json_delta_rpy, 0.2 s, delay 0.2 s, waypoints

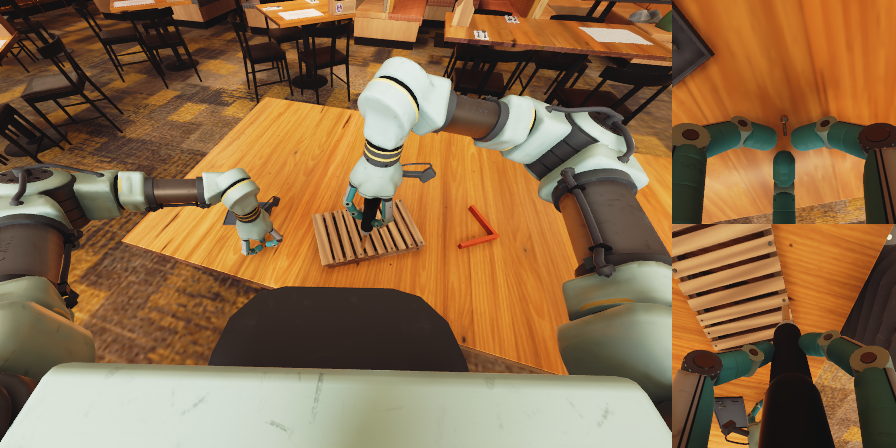R 403 -60 216, -1 3 -100, -87 50 3, 22, tips 0 -17 145, 23 9 146, -13 9 146. L 440 227 10, -1 0 -100, -3 -100 0, 14, tips 0 15 132, 13 -8 133, -13 -7 132. Base. Camera 100 2 598, 58 1 -81, 2 -100 0

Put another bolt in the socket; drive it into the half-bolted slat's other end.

{"right": {"position": {"x": -0.3, "y": -0.2, "z": 1.2}, "grip": 0.05, "thumb": {"thumb_x": 2.0, "thumb_y": 17.0, "thumb_z": -9.0}, "index": {"index_x": -29.9, "index_y": -13.2, "index_z": -18.0}, "middle": {"middle_x": 23.1, "middle_y": -10.9, "middle_z": -14.0}}, "left": {"position": {"x": -0.7, "y": 0.9, "z": -15.1}, "rotation": {"roll": -0.1, "pitch": -0.5, "yaw": 0.8}, "grip": 0.09, "thumb": {"thumb_x": 0.0, "thumb_y": -0.8, "thumb_z": 0.0}, "index": {"index_x": -1.0, "index_y": 1.0, "index_z": 0.0}, "middle": {"middle_x": -0.1, "middle_y": -0.1, "middle_z": -0.1}}, "base": {"forward": -0.1, "left": -0.2, "turn_left": 0.0}}
